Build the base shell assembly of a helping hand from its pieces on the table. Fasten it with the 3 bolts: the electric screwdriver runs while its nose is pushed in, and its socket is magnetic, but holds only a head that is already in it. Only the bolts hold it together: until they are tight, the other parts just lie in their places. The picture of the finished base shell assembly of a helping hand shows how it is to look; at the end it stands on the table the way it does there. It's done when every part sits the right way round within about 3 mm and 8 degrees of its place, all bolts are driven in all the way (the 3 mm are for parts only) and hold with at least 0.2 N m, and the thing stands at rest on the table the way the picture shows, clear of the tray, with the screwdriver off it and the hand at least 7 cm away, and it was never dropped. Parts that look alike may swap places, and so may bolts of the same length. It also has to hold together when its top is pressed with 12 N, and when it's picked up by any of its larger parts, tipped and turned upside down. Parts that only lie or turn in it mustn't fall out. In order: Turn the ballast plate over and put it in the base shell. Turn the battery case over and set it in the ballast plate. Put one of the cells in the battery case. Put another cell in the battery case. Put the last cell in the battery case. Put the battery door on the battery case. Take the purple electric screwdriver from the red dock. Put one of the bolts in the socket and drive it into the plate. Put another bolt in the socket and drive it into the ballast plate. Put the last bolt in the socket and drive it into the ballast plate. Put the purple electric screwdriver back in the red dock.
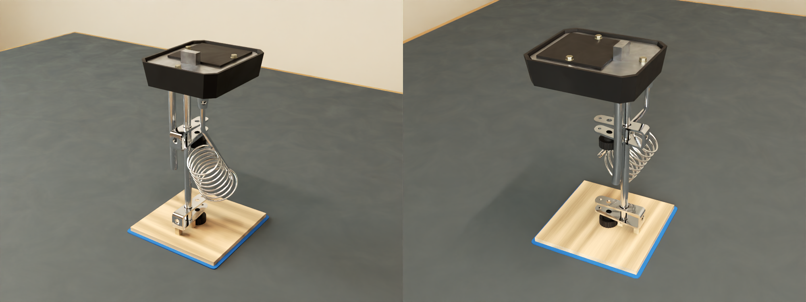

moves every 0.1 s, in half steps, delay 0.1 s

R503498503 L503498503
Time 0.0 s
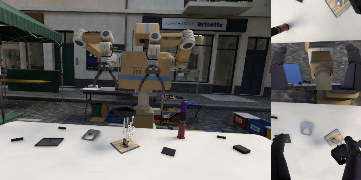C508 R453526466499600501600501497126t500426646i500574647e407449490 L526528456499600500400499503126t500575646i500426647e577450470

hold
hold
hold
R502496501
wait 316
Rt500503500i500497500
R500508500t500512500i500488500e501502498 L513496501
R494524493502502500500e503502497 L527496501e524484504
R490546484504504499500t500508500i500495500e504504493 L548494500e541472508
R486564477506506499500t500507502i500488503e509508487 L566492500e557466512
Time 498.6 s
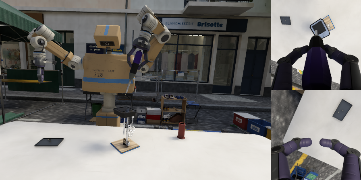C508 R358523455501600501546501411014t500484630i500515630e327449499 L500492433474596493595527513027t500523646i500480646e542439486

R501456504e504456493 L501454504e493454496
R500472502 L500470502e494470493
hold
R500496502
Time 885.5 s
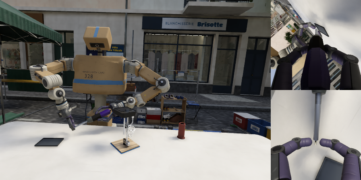C508 R411592446532593519542504409014t500484630i500515631e349510465 L444576460416532457550575457027t500523646i500480646e550523493

hold
hold
hold
hold
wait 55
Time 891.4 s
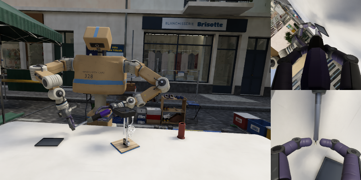C508 R411592446532593519542504409014t500484630i500515631e349510465 L444576460416532457550575457027t500523646i500480646e550523493

hold
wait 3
R496492501 L501496504
R491482498 L503494505
R483468496 L510490506
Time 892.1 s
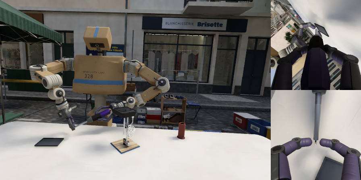C508 R411591446532593519542504409014t500484630i500515631e349509465 L444576460416532457550575457027t500523646i500480646e550523493

R470452495e478458495 L514484507504498499500e511480501
R458442498499500502500 L519474503507496496500
R445434502498500507500e457434501 L523454494515492494500
R434434509496498507500e452428506 L523436484525488492500t500474488e528436503
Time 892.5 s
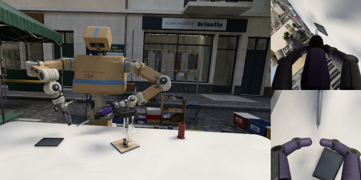C508 R406582444532593518542504409014t500484630i500515631e343502465 L448573461417534456552576460027t500523646i500480646e553519494

R425434513496498509500e448428513 L522416474532482490500
R425436515494498510500e451432519 L521402468536478489500
R422442516495498512500e454436522 L524400465538474486500
R423442515495498512500e459436527 L524402463536472487500
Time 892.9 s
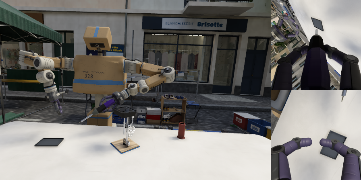C508 R390568446525596515542503409014t500484630i500515631e331487468 L453557456425550456560578485027t500523645i500480646e558501494

R426440517494496510500e461436533 L527402460535468485500
R424436517494496510500e464430538 L528398458535466483500
R424438517495498512500 L526396456531464484500
R422438518495498512500e472438544 L525396459531462484500
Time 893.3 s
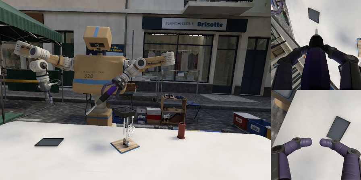C508 R374556449518598510544501410014t500484630i500515631e320472475 L459537448440568458568571519027t500523645i500480646e553475490

R424440517497498511500 L525400461529460484500
R423438515495498512500e480444551 L528400464527458485500
R423440515495498512500e482446552 L534408471525458483500
R428440516495498512500e489450552 L544422485523458484500
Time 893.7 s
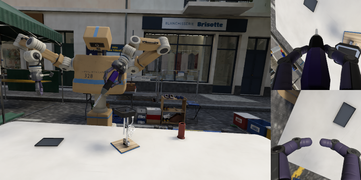C508 R357543452510599506545501411014t500484630i500515631e313460487 L465517439461583460564556552027t500523645i500480646e543454491

R436446514497498511500 L557446506521458484500
R446454514496498509500e494474533 L568466522519458485500e474462521
R461466510498498507500 L574480531516460483500
R477478506 L567490535513466486500e490472527
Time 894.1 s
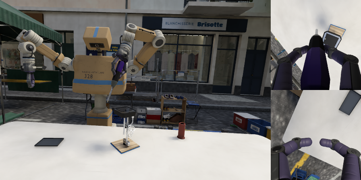C508 R342532455503600502546500411014t500484630i500515631e309452498 L477506439482592466550538578027t500523645i500480646e535444495

R490490502499500504500 L551496528510474489500e492476527
L534494518506484492500
L515494509
L503496503500498498500
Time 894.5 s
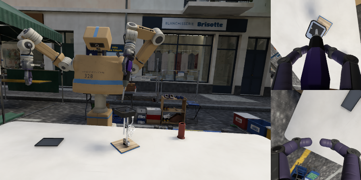C508 R339530455501600501547501411014t500484630i500515631e309450499 L489505445496596471536528589027t500523645i500480646e535439500

hold
hold
L501494504
hold
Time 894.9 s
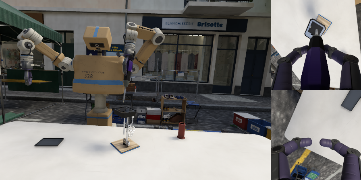C508 R339530455501600501547501411014t500484630i500515631e309450499 L489505445497596471536528589027t500523645i500480646e534439500

hold
hold
hold
hold
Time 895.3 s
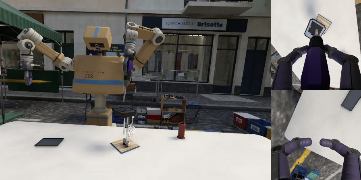C508 R339530455501600501547501411014t500484630i500515631e309450499 L489505445497596471536528589027t500523645i500480646e535439500

hold
hold
hold
hold
